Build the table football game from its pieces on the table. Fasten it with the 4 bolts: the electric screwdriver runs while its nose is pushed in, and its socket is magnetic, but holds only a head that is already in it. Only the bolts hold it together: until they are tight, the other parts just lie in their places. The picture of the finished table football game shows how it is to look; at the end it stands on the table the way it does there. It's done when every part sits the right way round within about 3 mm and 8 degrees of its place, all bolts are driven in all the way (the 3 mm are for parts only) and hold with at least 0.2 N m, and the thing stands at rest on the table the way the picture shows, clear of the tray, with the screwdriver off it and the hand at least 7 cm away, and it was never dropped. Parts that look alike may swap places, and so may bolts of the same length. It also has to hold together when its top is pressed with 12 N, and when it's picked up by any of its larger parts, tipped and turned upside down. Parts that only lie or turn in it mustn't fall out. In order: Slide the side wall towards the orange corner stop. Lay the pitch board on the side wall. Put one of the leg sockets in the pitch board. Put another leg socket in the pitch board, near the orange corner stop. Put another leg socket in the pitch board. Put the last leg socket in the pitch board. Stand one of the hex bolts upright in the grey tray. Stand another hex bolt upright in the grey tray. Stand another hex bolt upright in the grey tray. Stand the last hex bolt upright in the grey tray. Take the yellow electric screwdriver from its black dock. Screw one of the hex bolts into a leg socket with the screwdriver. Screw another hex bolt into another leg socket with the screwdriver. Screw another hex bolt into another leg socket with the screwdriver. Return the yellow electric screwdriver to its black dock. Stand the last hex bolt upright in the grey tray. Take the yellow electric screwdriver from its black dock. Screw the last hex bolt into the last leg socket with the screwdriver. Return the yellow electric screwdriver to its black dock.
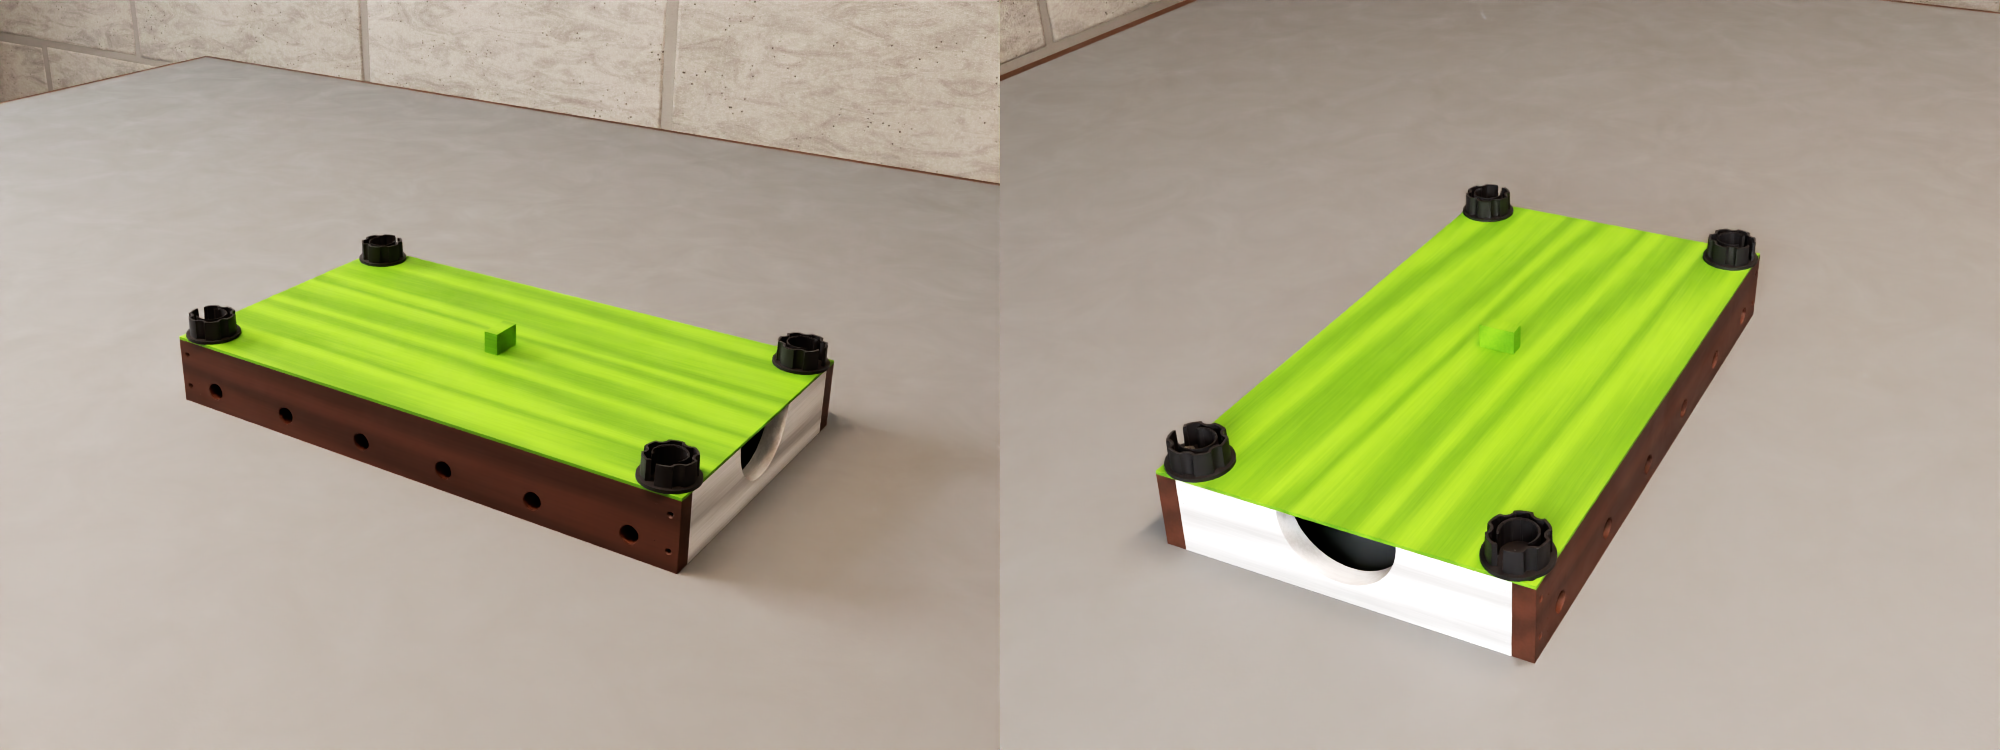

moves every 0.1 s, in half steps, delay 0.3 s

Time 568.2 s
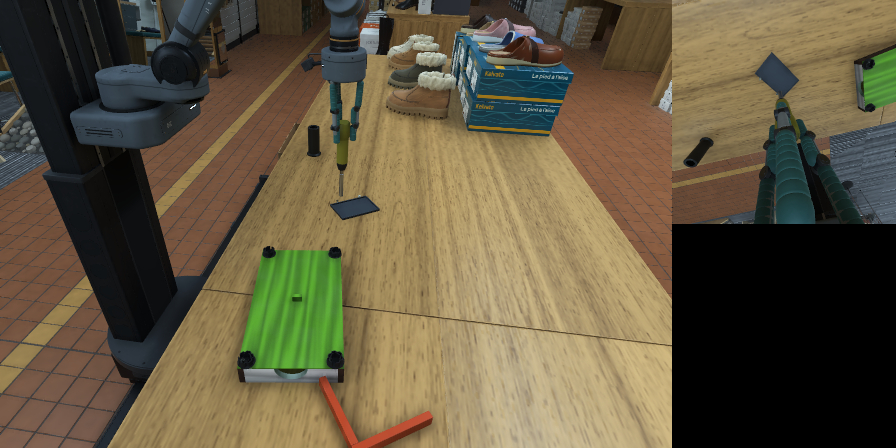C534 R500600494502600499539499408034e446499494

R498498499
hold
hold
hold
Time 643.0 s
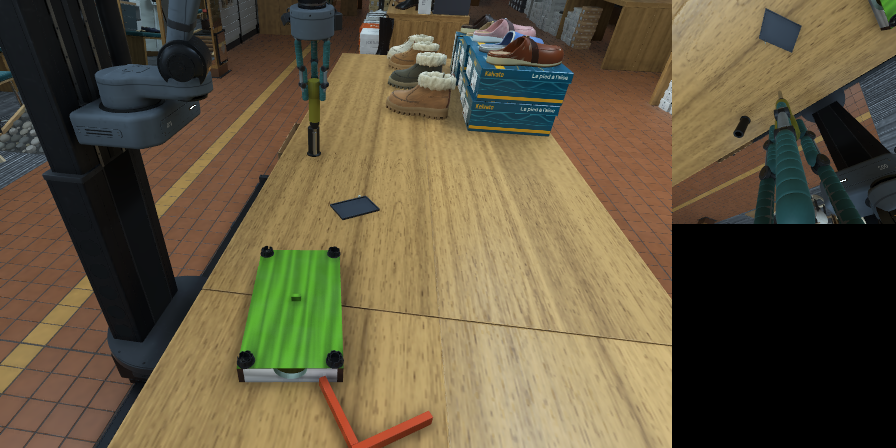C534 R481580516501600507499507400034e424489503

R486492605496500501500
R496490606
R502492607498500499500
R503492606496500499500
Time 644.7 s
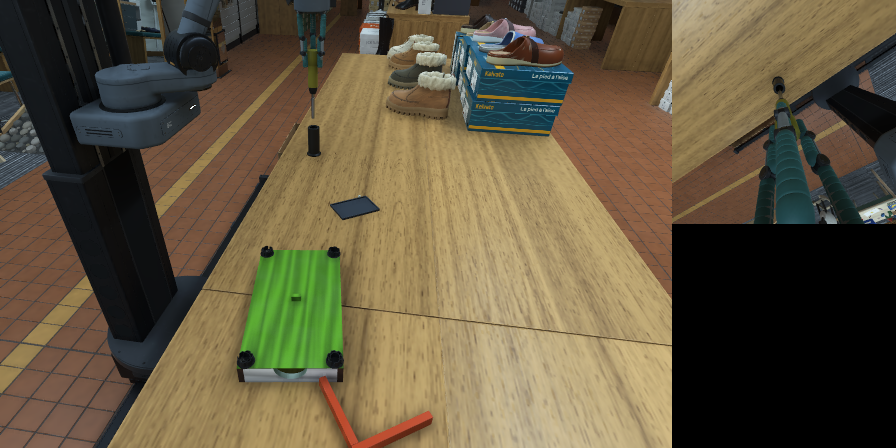C534 R476576577501600499500499400034e431496540

hold
hold
hold
hold
hold
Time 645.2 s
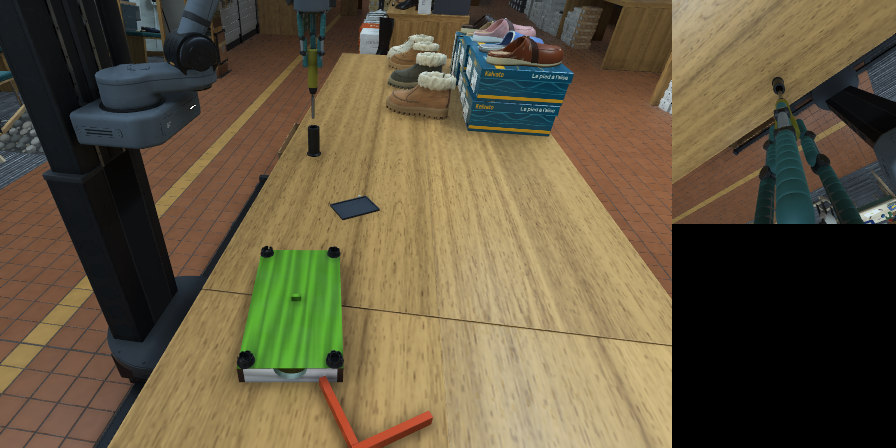C534 R476576577501600498500498400034e431496540

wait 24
R500508500
R501520498
R501540498
R502558501
R502570501
R500572500
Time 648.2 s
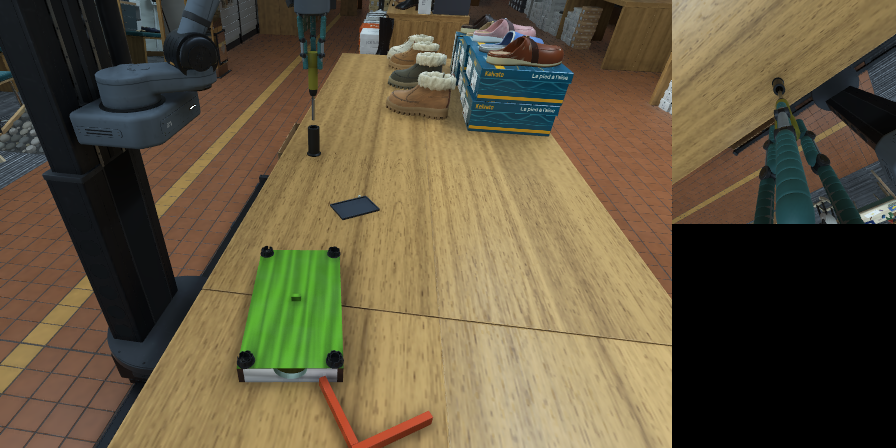C534 R477579576501600498499498400034e431496540

R500566500
R501560498
R501546496
R499532497
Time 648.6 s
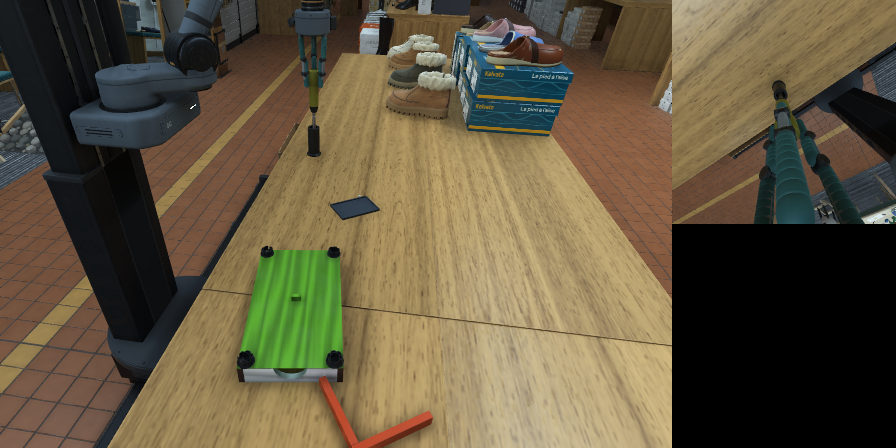C534 R477593577501600498500498400034e434498543

R499520497
R498516499
R498518499
R500520500
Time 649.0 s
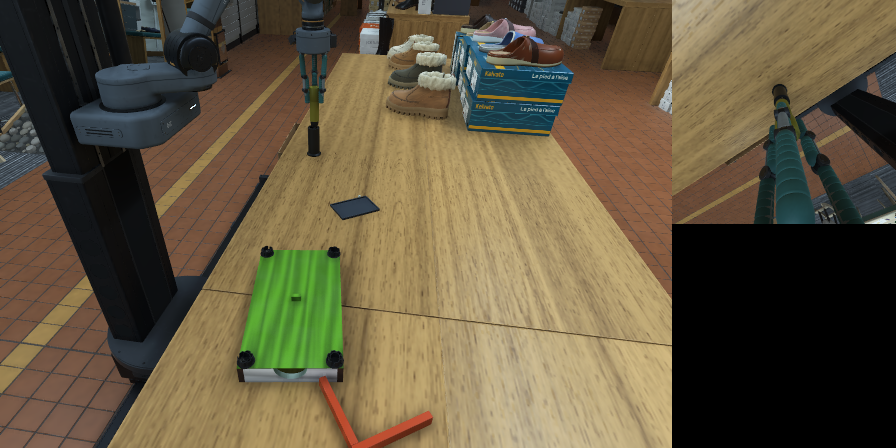C534 R477604576501600498499498400034e437501545

hold
hold
hold
hold
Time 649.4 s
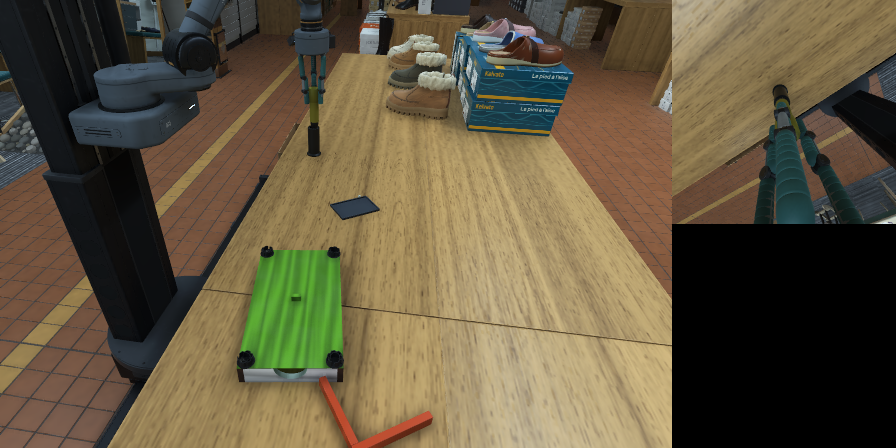C534 R477604576502600498499498400034e437500545

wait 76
R500518500
R501512498
R501504498
R501498498
R499492497
R498488499
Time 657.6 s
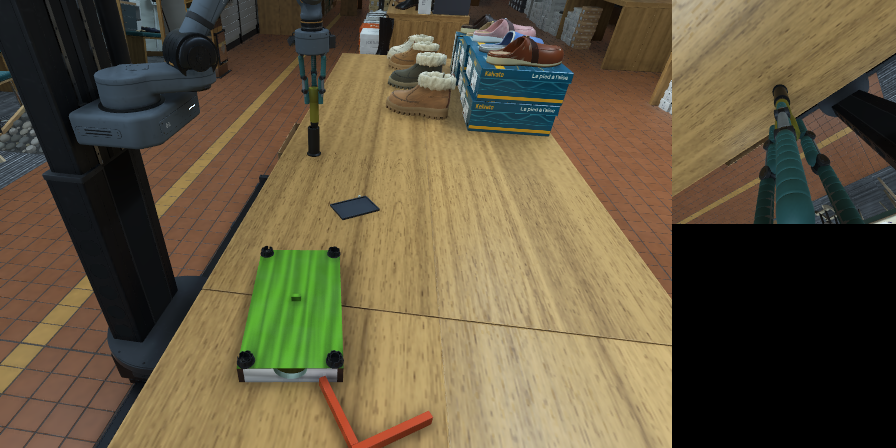C534 R477604576502600498499498400034e437501545

R500486500
R500492500
R500496500
hold
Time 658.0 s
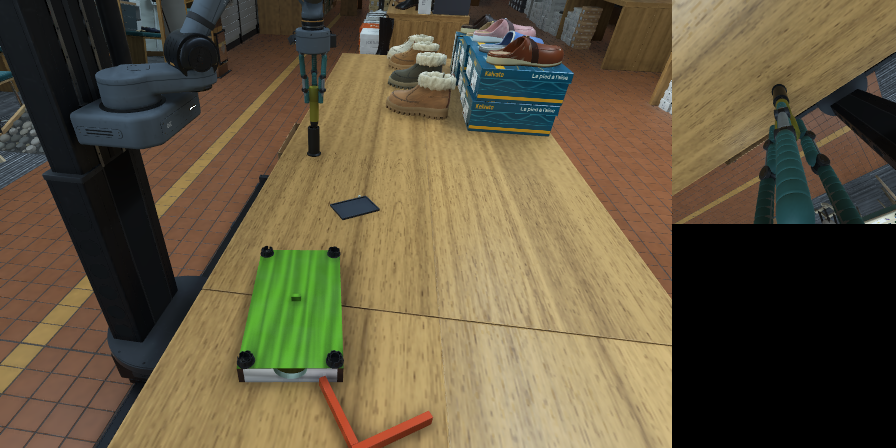C534 R477603576501600498499498400034e437500544

hold
hold
hold
hold
hold
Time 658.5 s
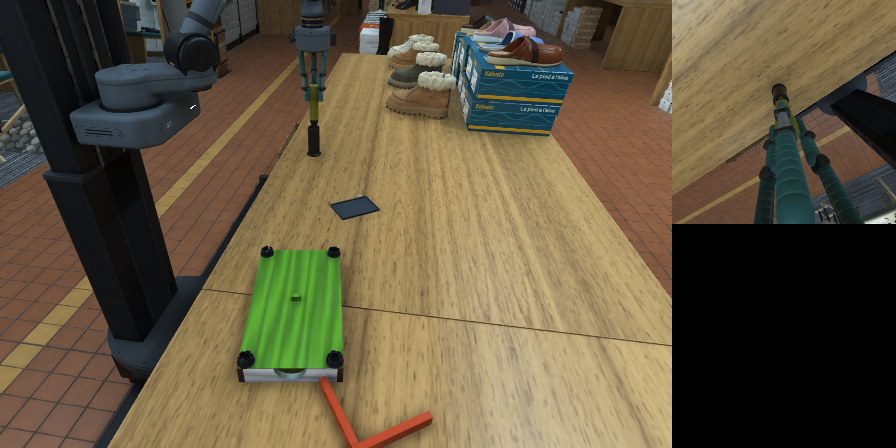C534 R477602576501600498499498400034e437500544

hold
hold
hold
hold
hold
hold
hold
hold
hold
hold
hold
hold
hold
hold
hold
hold
hold
hold
hold
hold
hold
hold
hold
hold
hold
hold
hold
hold
hold
R500498500
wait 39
R497498501
R497498503
R497500503
R499502502
R499504502
R500504500
R498504499
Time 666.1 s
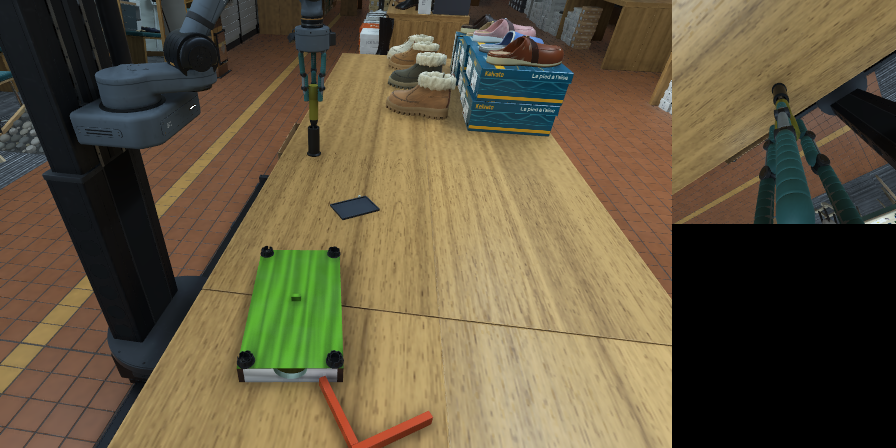C534 R477602576501600498499498400034e436500544

R498506499
R500506500
R500506500
R500504500
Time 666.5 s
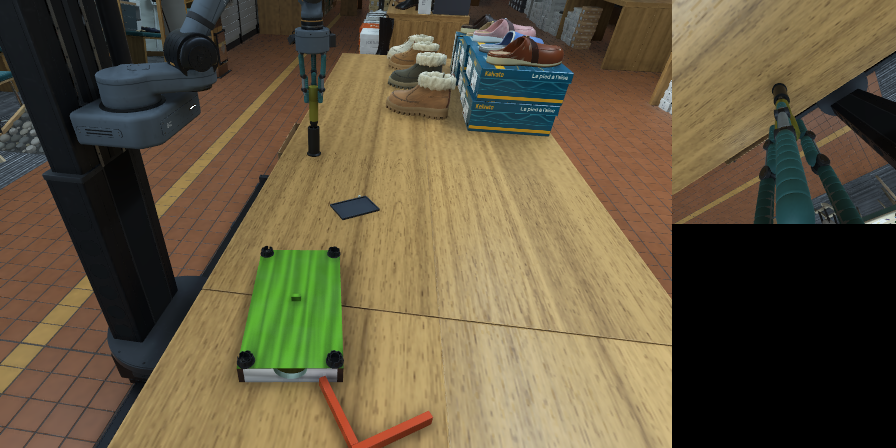C534 R477604577501600498499498400034e437500545

R500504500
R500504500
R499506497
hold
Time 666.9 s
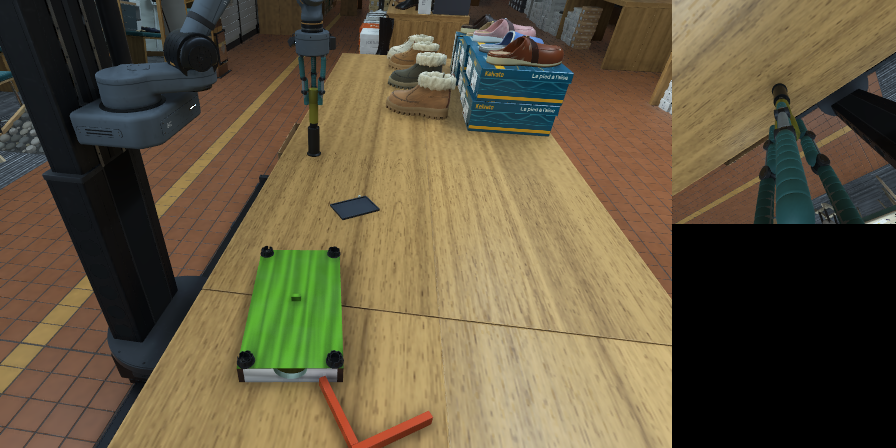C534 R477605577501600498499498400034e437501545

R500502500
R500502500
R500498500
hold
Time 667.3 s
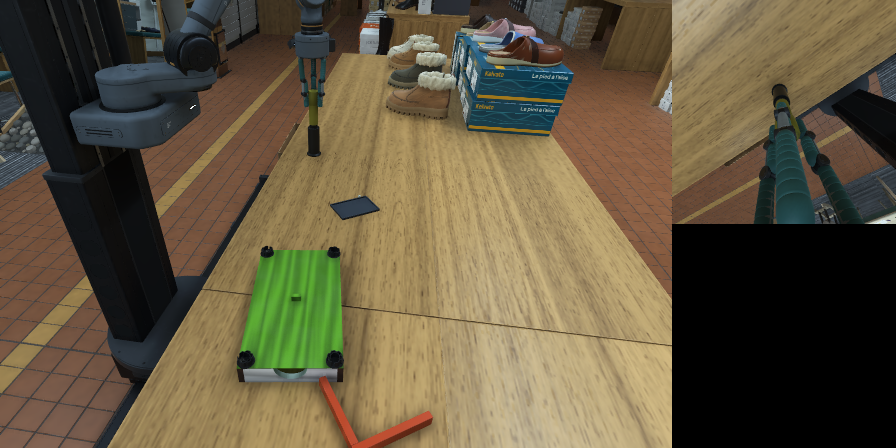C534 R477607577501600499499499400034e438501545

hold
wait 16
R500500500500500500516
hold
hold
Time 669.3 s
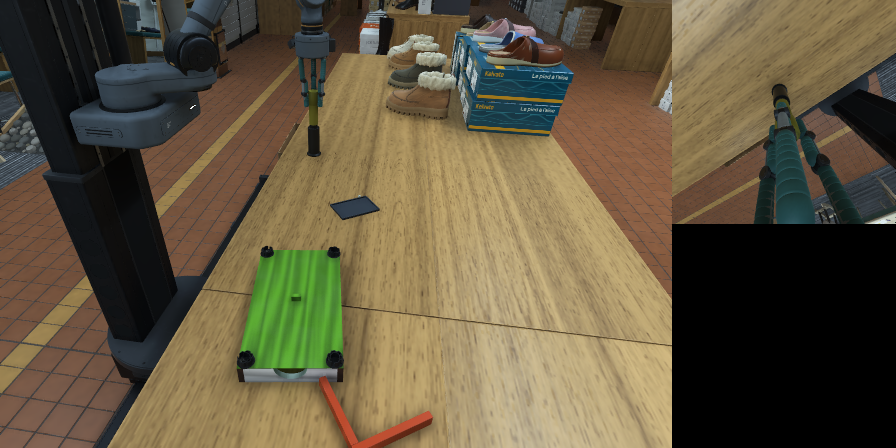C534 R477607577501600498499498400034e438501545

hold
R500498500
R500488500
R500474500
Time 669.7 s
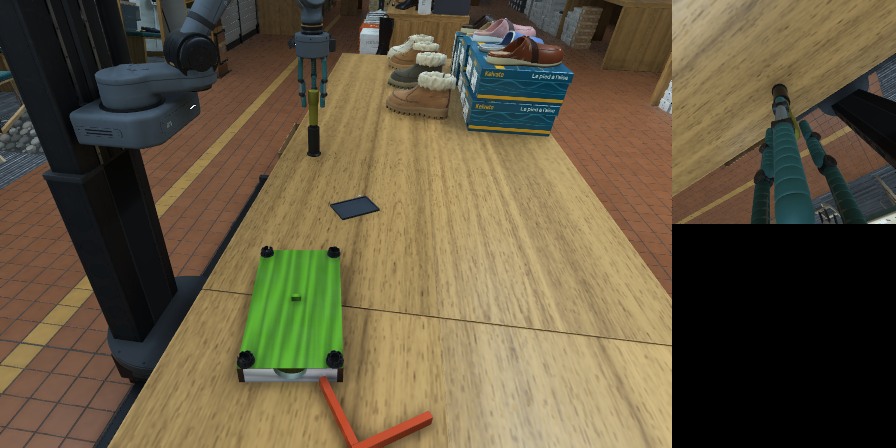C534 R477607577501600498499498400050e438501545

R500452500
R502436501
R503430499
R501436496
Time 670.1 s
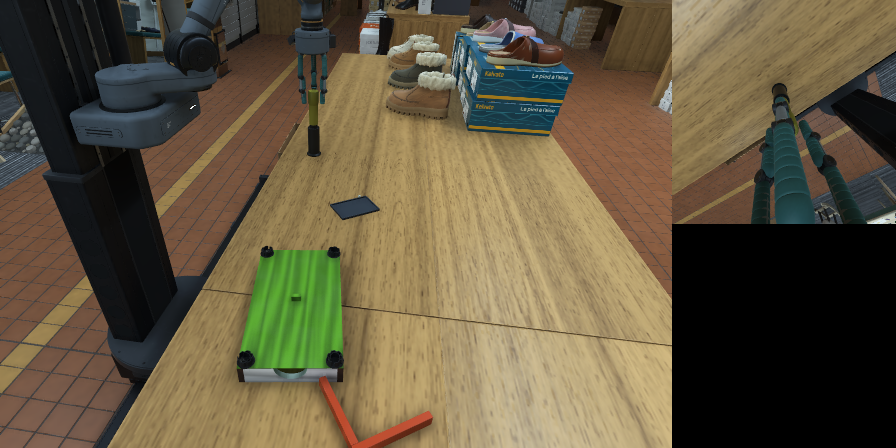C534 R477603577501600498500498400050e437500545

R499456497
R497476501
R499490502
hold
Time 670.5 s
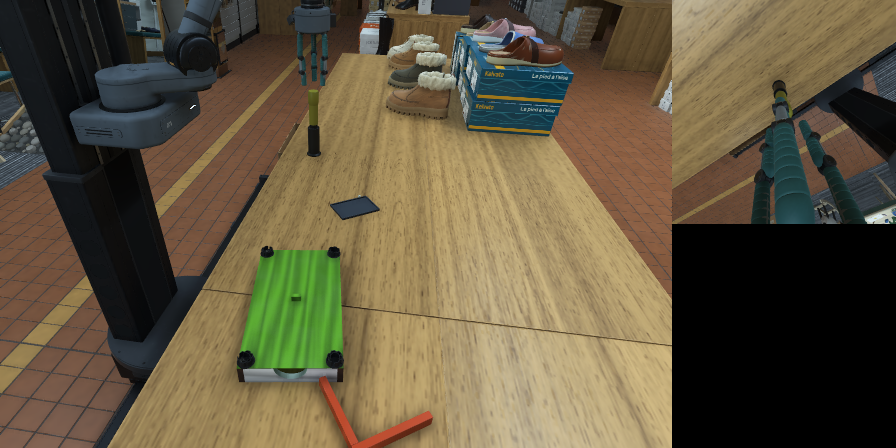C534 R477588576501600499500499400050e433497541

hold
hold
hold
hold
hold
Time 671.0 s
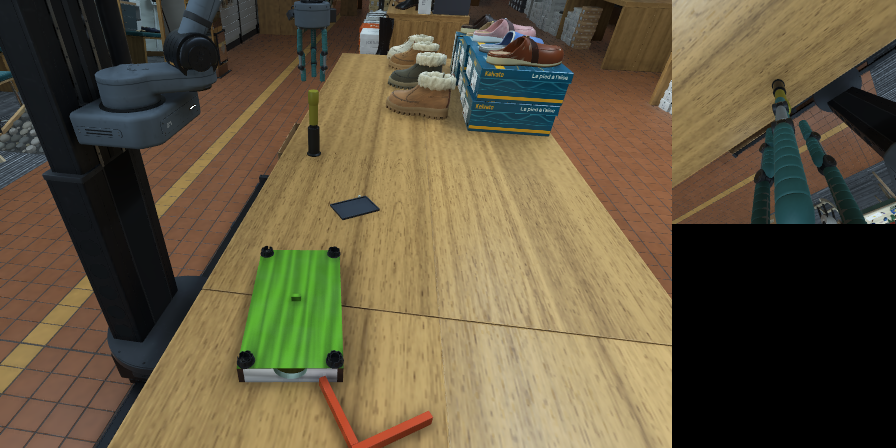C534 R477586576501600498500498400050e432497541

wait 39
R500500500500500500492
R502500492
R508502482
R519502460500498500500
R532502439
R539504422502496501500
R545508409502496501500
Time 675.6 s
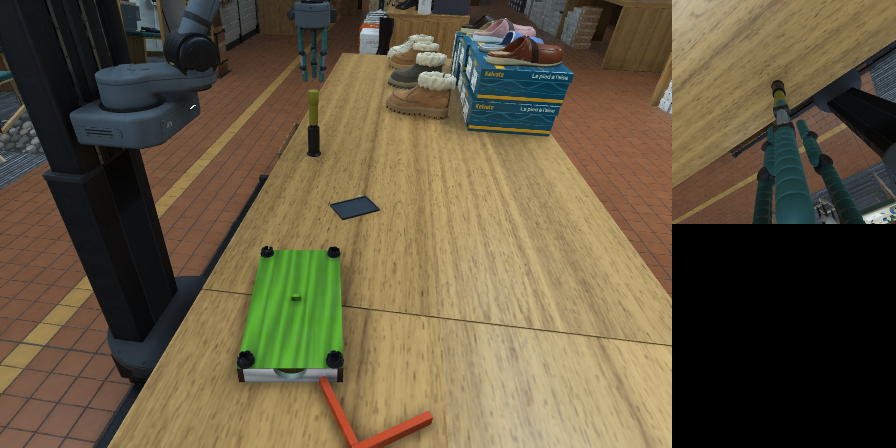C534 R477587575501600498500498400042e433497540

R546512406500496500500
R544514407500496500500
R540526412500496500500
R538542413500496500500
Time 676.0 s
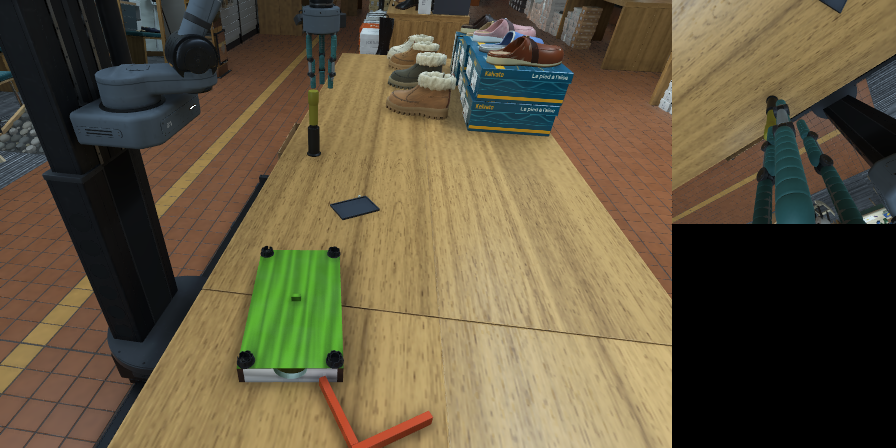C534 R485588559501600499502499400042e436496531

R536558419500496500500
R534564425500496500500
R533566427
R535568427500496500500
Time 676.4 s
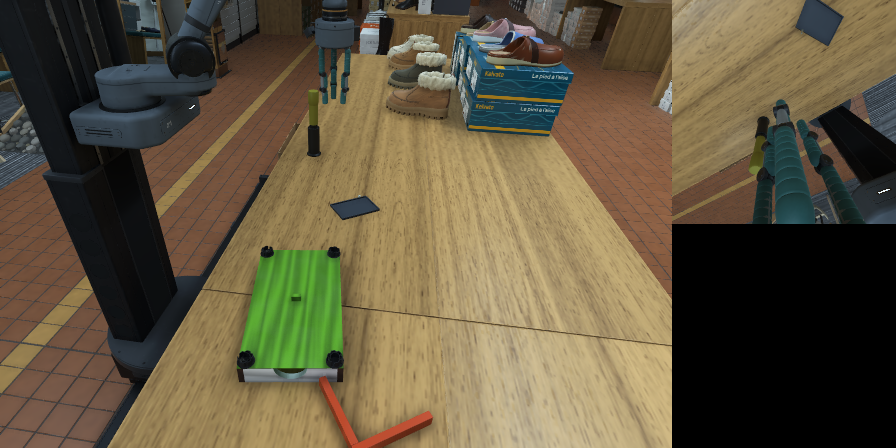C534 R494593539500600500505500400042e443498521

R538570426
R540568425501496498500
R539564428
R534560433501498498500
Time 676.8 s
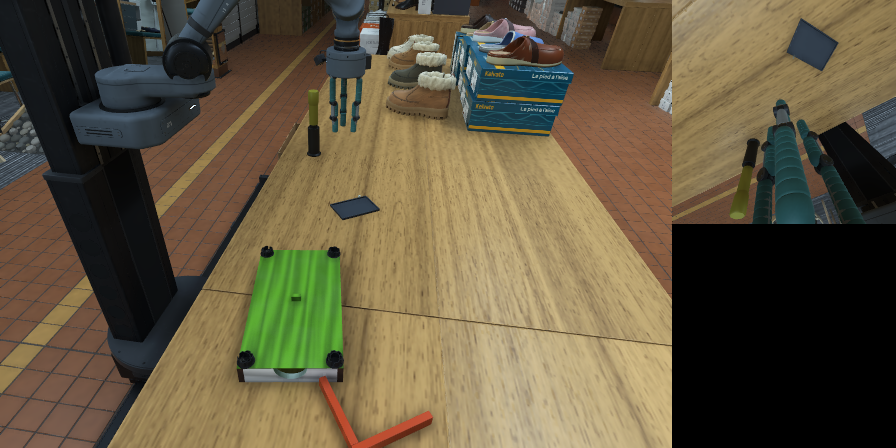C534 R501608523500600500508500400042e453504513

R527546448501498498500
R519528466
R511512485
R504504495
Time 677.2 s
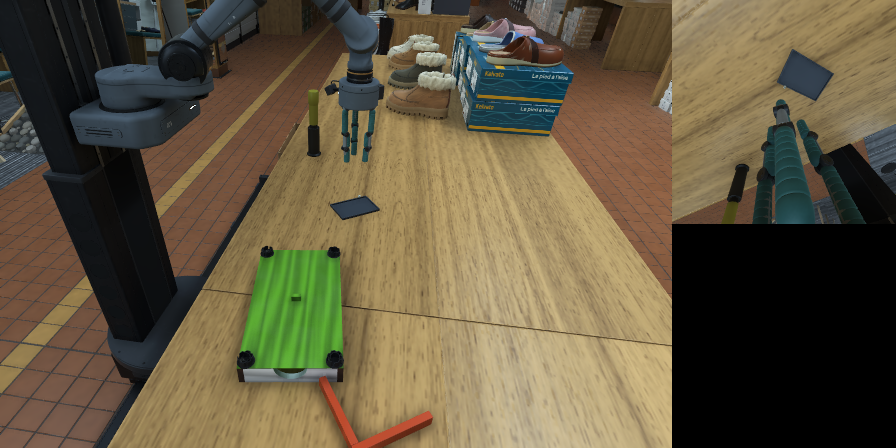C534 R509622508499600500510500401042e463513504

hold
hold
hold
hold
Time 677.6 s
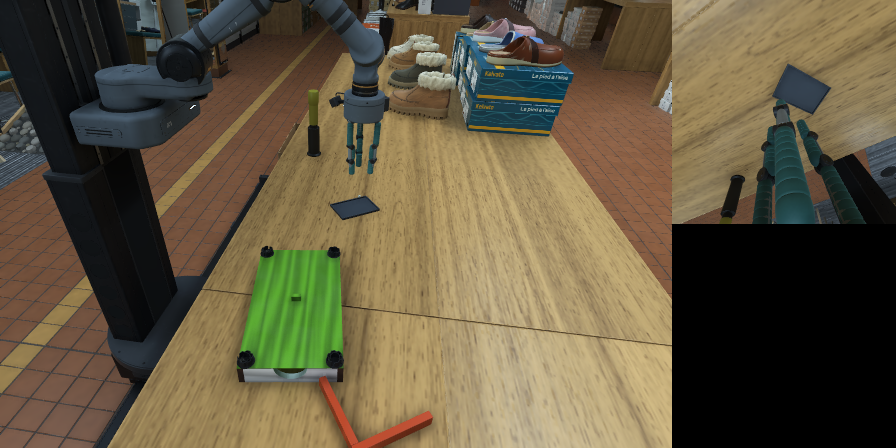C534 R512626503500600500511500401042e466516501

R499504502
R500518500e501518503
R500534500e499536502
R500546500e498548499
R500546500e498548499
R501540498e500542500
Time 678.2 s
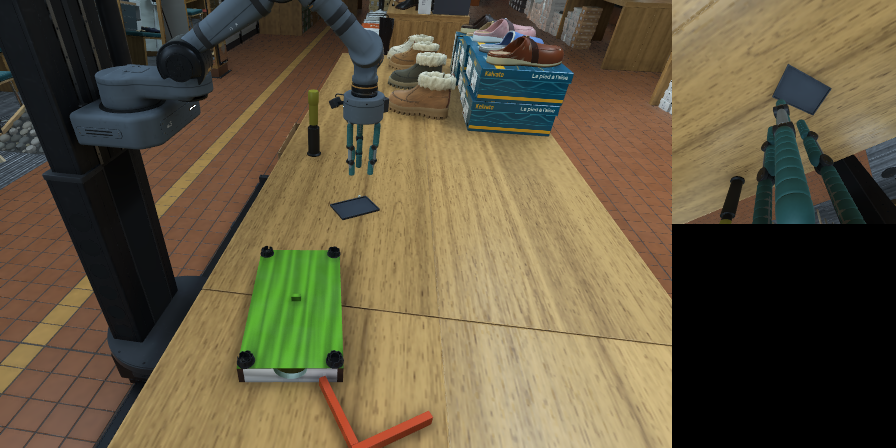C534 R512628503500600500511500401042e466518501

R500526500
hold
hold
hold
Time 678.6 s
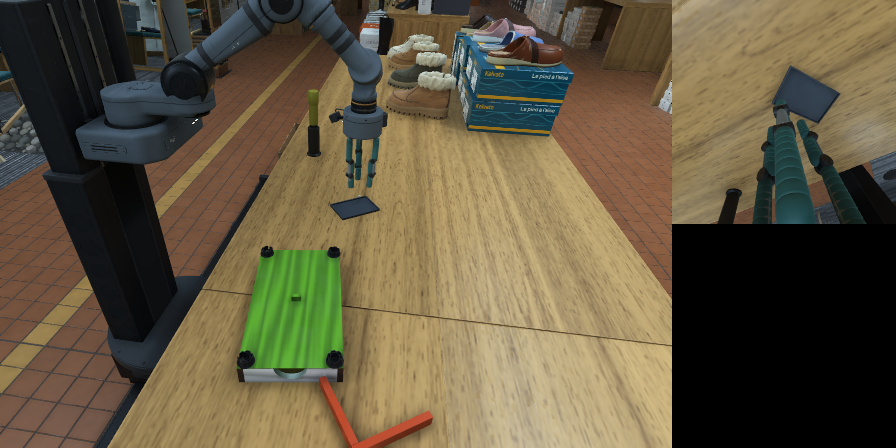C534 R512638503500600500511500401042e466527501

hold
hold
hold
R500502500
R502510501500498500500
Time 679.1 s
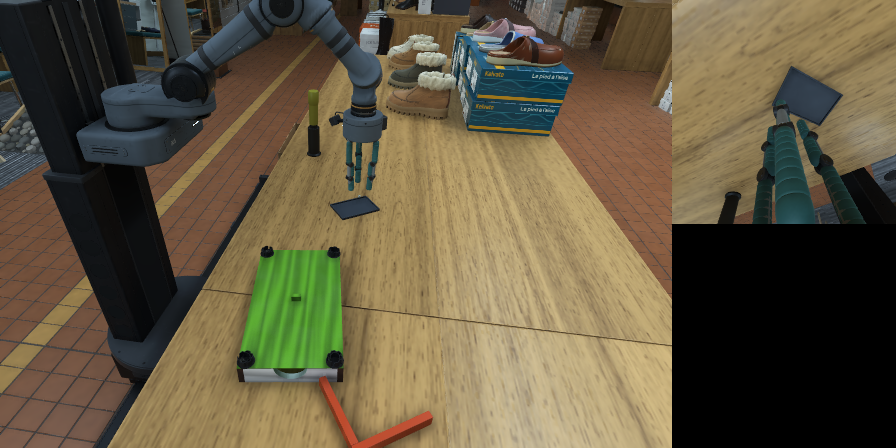C534 R512639503500600500511500401042e466528502

R504518501
R506520502
R506518500
R504510499498500499500
R500504500
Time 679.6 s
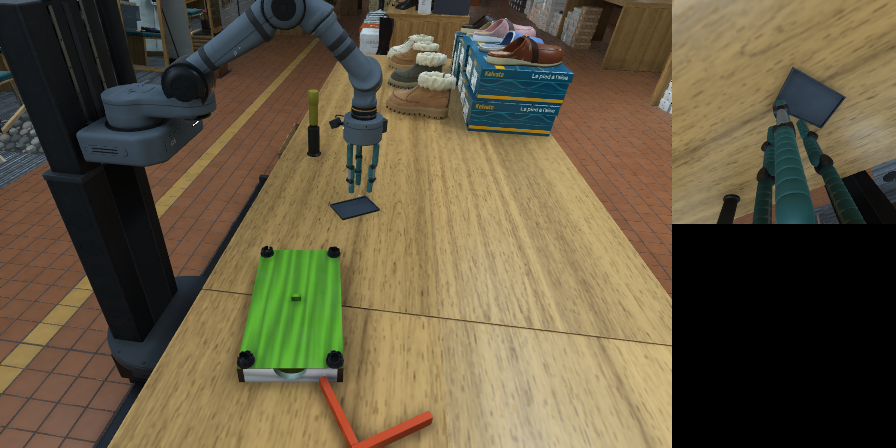C534 R512641503500600500512500401042e467530502

hold
hold
hold
hold
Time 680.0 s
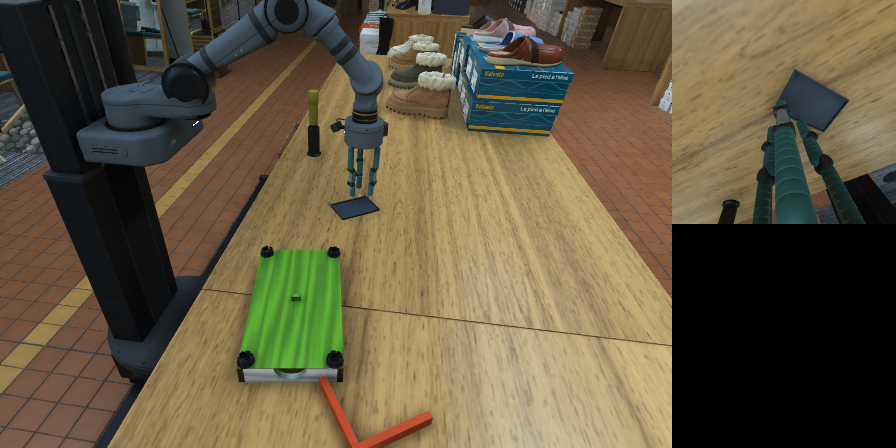C534 R513643503500600499512499401042e468531502

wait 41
R500502500500500500472
R500504500
R500506500
R500508500
R500508500
R500508500
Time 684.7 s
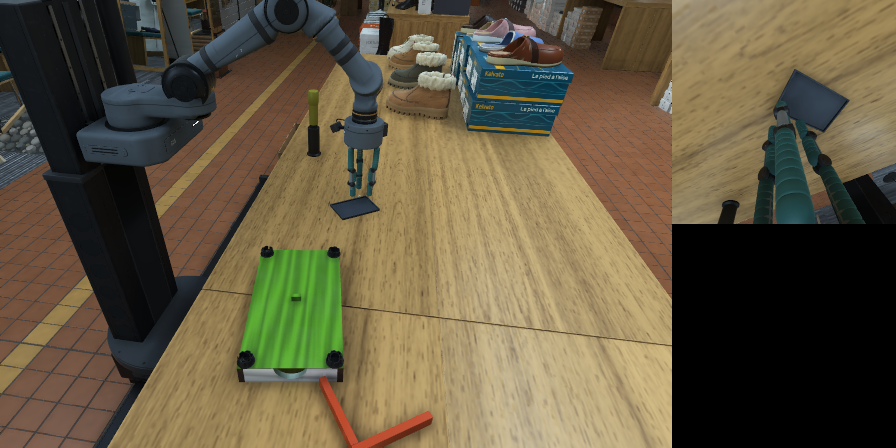C534 R513644503500600499512499401033e468532502

R498508499
R496508499
R498508499
R500508500
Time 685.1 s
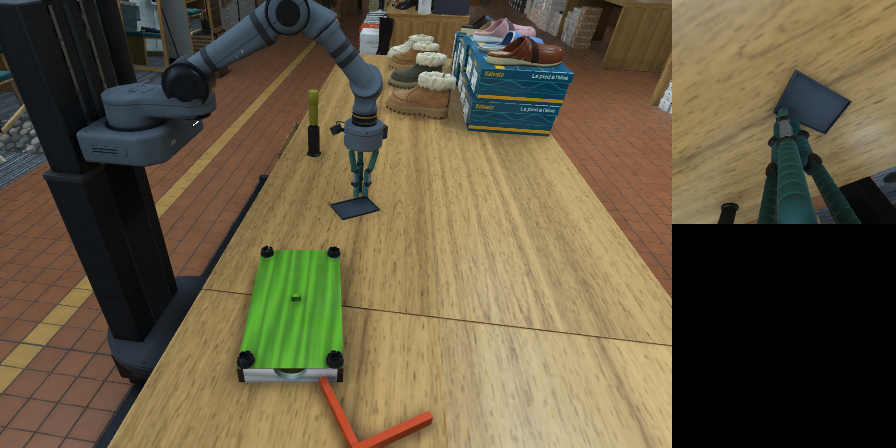C534 R513645503500600499512499401014e469532502

hold
R500502500
R500502500502498501495
hold
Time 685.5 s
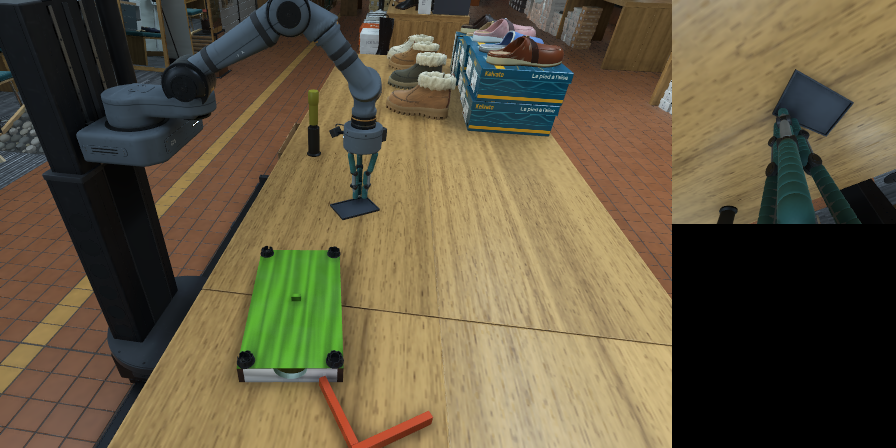C534 R513647503500600499512499401014e469533502

R502502501500500500500
hold
hold
R500500494
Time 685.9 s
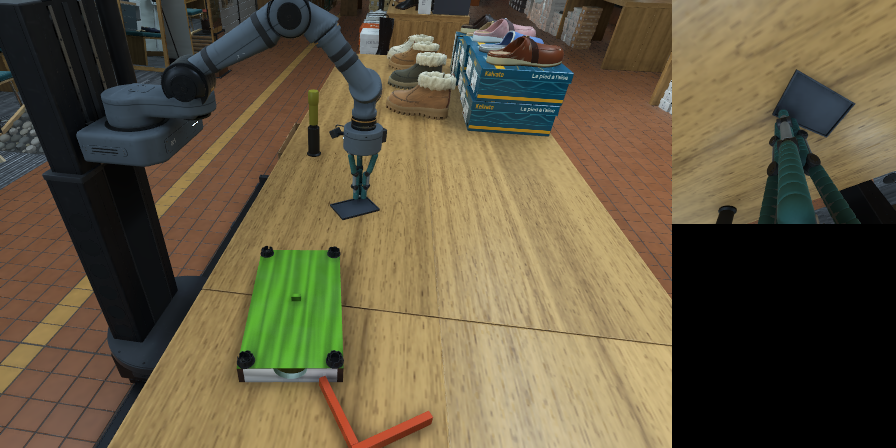C534 R513648503500600500513500401007e469534502

R502500486
R503502478
R505502472
R504506468
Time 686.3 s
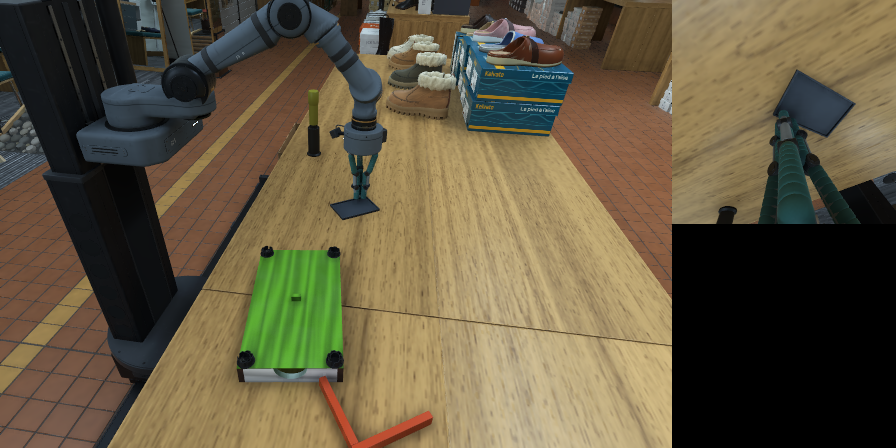C534 R513648503500600500512500401008e470534502

R501508475
R501504484
R499500504500500500500
hold
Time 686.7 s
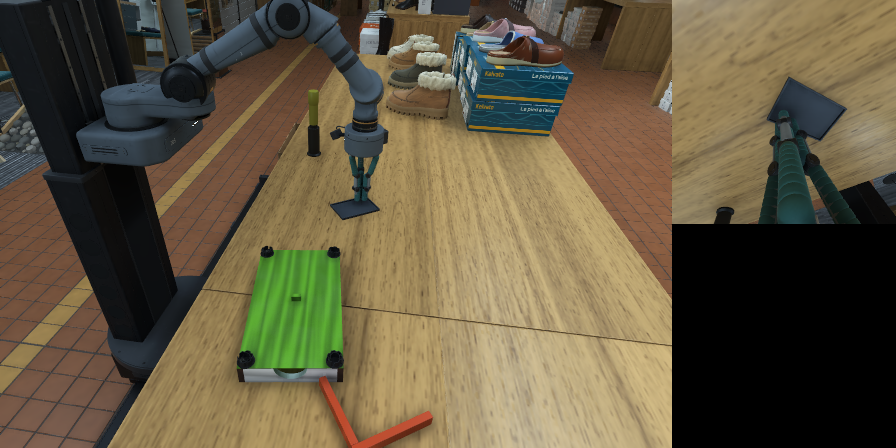C534 R513647498500600500512500401008e470534499

hold
hold
hold
hold
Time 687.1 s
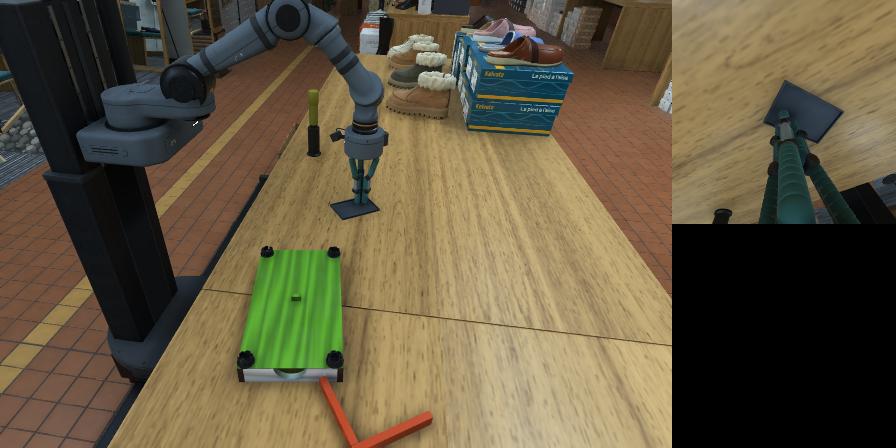C534 R513648498500600500512500401008e470534498

R502500501
R502498492
R503496482500502500504
R503496484
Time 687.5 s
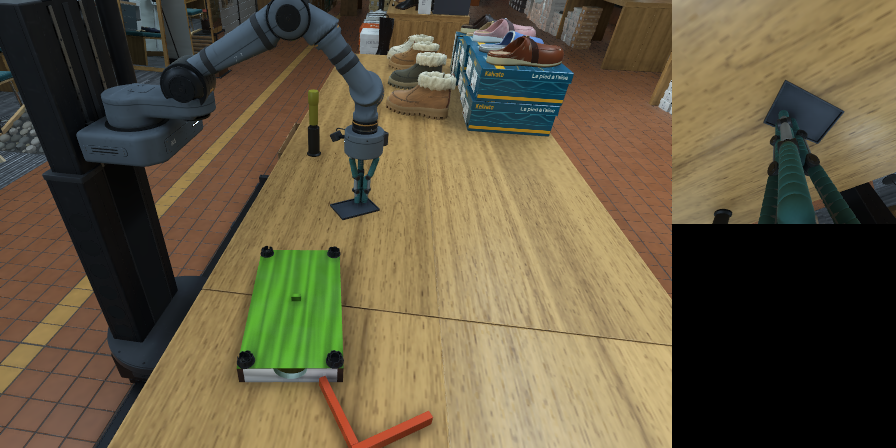C534 R513648498500600500512500401007e470534498

R500496494500500500533
R499492502
R500488500
R500486500
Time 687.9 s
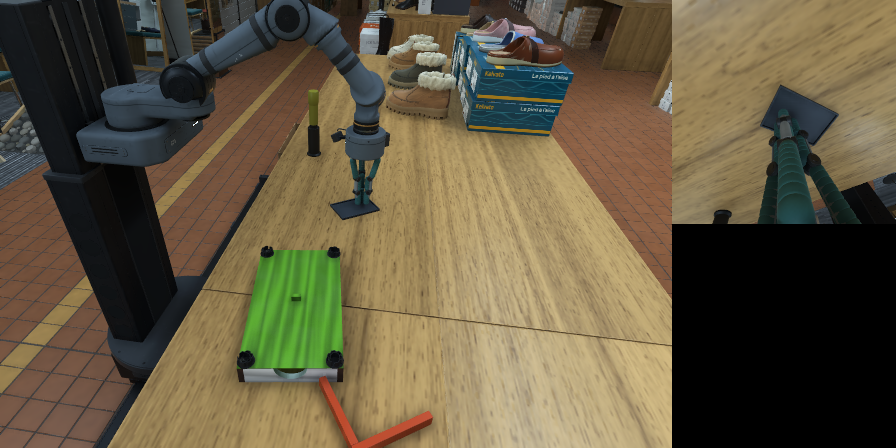C534 R514647495500600500512500401013e470534497

R501488498
hold
R500498500
hold
